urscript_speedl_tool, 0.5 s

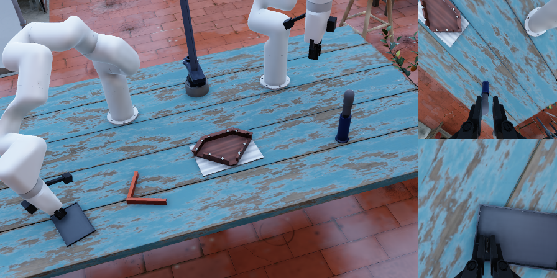R -564 1082 901, 19 97 18, 69 0 -73, 8. L 289 775 1269, 0 100 0, 43 0 90, 17. Camera 1113, -5 67 74, 100 7 0

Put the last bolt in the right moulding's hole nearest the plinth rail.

speedl(in_tool([0.000, 0.000, 0.000, 0.00, 0.00, 0.00]), a=5) # right
rq_move(254) # right
speedl(in_tool([0.000, 0.000, 0.000, 0.00, 0.00, 0.00]), a=5) # left
rq_move(205) # left
